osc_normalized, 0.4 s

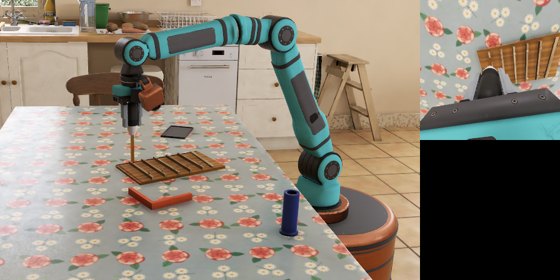R 864 -155 913, 0 1 -100, -99 13 0, 36. Base. Camera 1828 1266 1395, -64 -70 -30, -74 67 3

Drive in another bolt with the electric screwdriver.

[0.001, -0.001, -0.007, 0.000, 0.000, 0.000, 0.52, 0.000, 0.000, 0.000]
